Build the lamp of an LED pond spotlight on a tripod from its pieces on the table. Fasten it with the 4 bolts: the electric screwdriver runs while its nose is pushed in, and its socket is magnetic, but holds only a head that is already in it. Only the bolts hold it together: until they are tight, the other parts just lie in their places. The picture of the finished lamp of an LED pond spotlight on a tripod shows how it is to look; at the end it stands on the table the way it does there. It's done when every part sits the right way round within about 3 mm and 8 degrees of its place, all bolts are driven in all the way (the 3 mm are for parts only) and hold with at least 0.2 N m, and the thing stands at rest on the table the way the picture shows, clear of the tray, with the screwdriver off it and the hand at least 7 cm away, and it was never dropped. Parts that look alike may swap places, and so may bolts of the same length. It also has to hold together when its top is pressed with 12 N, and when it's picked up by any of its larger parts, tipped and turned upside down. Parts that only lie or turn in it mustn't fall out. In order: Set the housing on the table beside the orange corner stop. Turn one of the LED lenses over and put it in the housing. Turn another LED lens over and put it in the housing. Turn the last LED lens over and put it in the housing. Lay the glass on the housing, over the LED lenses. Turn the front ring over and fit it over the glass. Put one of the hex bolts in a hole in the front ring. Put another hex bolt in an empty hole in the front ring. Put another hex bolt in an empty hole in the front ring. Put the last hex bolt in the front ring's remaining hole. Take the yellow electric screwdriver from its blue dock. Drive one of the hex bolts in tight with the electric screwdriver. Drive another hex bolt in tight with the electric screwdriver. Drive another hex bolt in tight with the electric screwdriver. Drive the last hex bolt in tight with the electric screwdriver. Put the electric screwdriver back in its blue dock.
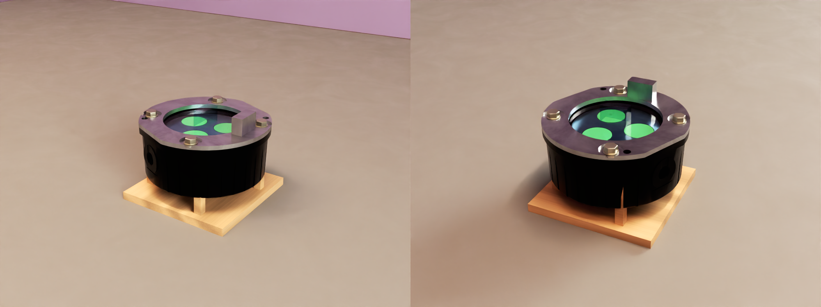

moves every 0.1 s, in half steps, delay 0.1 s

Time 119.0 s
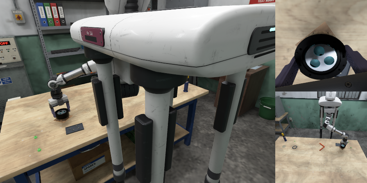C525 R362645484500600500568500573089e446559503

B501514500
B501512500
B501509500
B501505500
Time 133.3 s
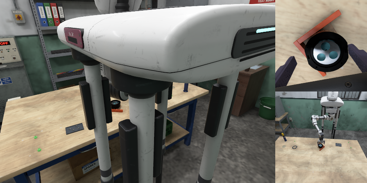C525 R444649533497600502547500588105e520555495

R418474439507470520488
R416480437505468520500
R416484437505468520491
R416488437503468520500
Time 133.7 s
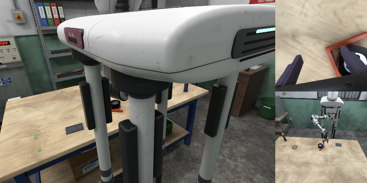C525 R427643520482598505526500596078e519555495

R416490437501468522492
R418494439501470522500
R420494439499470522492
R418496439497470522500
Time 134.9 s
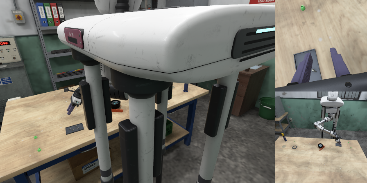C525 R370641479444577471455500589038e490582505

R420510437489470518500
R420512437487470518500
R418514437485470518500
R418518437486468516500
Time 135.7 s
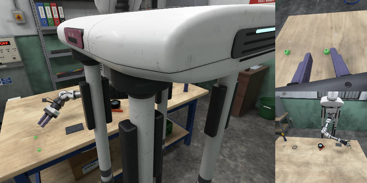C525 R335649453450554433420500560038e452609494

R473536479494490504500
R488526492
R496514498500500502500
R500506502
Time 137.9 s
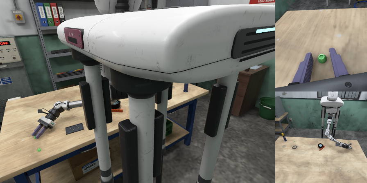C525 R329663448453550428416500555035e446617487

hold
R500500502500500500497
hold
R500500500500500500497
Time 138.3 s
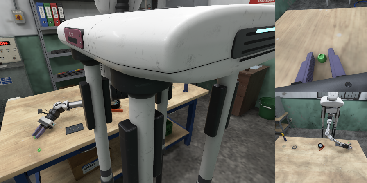C525 R330664448453550428416500555029e446617487

hold
R500500500500500500497
R500500500
R500500500500500500497
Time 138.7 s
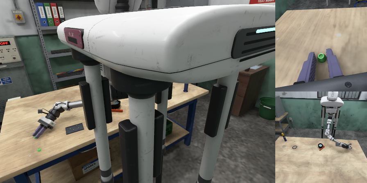C525 R330664448453550428416500555023e446617487

hold
R500500500500500500497
hold
R500500500500500500497
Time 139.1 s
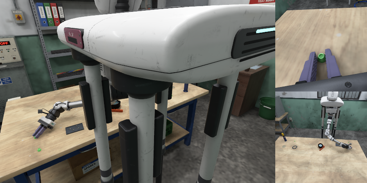C525 R330664448453550428416500555018e446617487

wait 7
R500498500504500498500
R500496500508500494500
R500494500514500490500
R500492500520500487500
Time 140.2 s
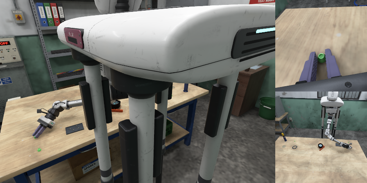C525 R330663448455556431416500554018e445613489

R500492500527500483500
R500496498529500481500
R498498498531500481500
R500498500531500481500
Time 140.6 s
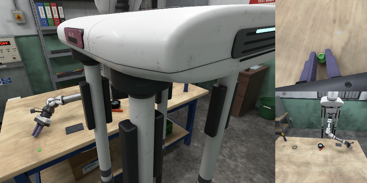C525 R329662448462572442416500555018e441603492

R500498500531500481500
R500500500531500481500
R500502500531500479500
R500502500531500479500
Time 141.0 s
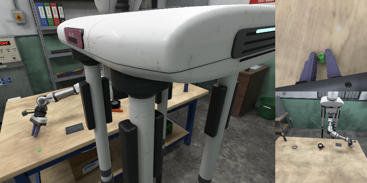C525 R329662448476590463416500555018e428586492

R500500500533498481500
R500500500533500481500
R500502500531500479500
R500502500531500479500
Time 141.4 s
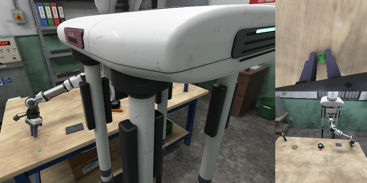C525 R329662448488598483416500554018e419578487

R500502500531500481500
R500502500531500481500
R500502502531500481500
R500502500531500481500
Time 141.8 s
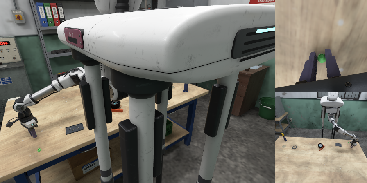C525 R329663448505600508416500554018e405572474

R502502500533500481500
R502502500533500479500
R500502500531500481500
R500504500531500481500
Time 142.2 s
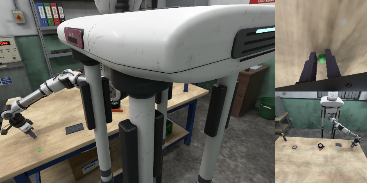C525 R330663448518594528416500554018e398572463

R500504502529500483500
R502506500522500485500
R502506500516498491500
R500504500510498494500
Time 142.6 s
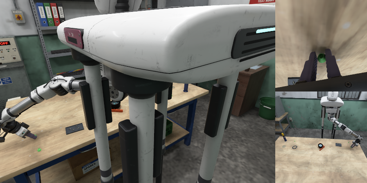C525 R330664448529584546416500554018e391577447

hold
hold
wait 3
R500500500500500500518
hold
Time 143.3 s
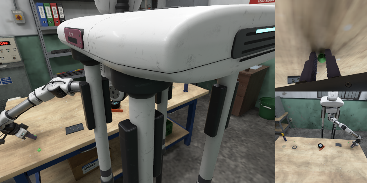C525 R330664448530583547416500554018e390578445

hold
hold
hold
R500498502496500502500
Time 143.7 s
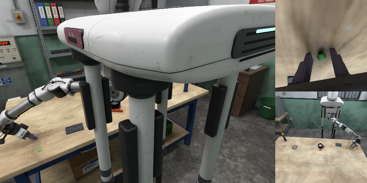C525 R330664448530583547416500554036e390578445

R500494502492500506500
R502488502484500509500
R502484504478500515500
R502486504471502519500
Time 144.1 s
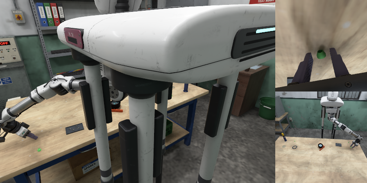C525 R330663449525588540416500554036e394573455

R502490502467502519500
R502494500467500519500
R500494500467500521500
R500496502465500521500
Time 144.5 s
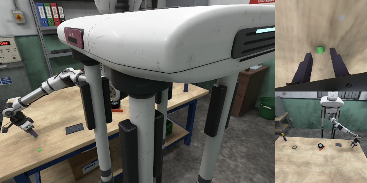C525 R330661449511598518416500554036e403570471

R500496502465500521500
R500498500467500521500
R500498498467500521500
R500498500467500521500
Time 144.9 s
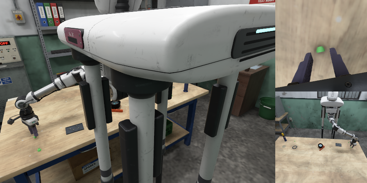C525 R330660449497600497416499554036e412572481

R500498502467500521504
R500498500465500521500
R500498500465500521500
R500498500467500521500
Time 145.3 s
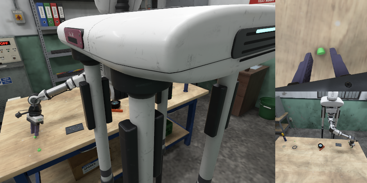C525 R330659449480593470416500554036e428582492

R500498500467500521504
R500498500467500521497
R500498500467500519500
R500498500467500519500
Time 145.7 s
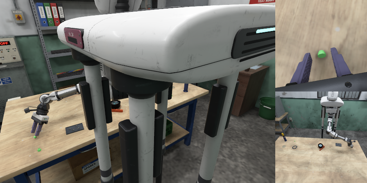C525 R330659449466579449416499555040e439596494

R500498502467500521508
R500498500467500521500
R500498500471500519500
R500498498480500513500
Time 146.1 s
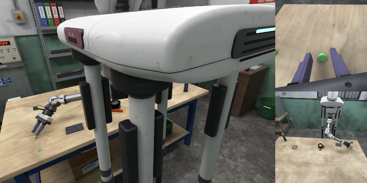C525 R330658449457561434416500555037e445607492

R500500498488500508500
R500500500494500504500
hold
hold
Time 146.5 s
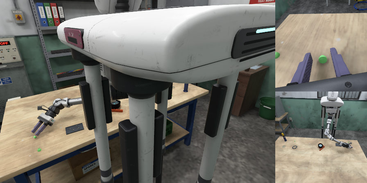C525 R330658449453550428416499554038e447614489

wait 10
R500500500500500500493
R500506498
R498514496500500500489
R498518496
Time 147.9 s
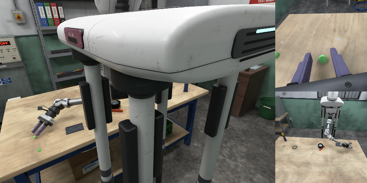C525 R330659449453550428416500555038e447614489

R498520498500502500500
R500516498
R500512498
R500506500
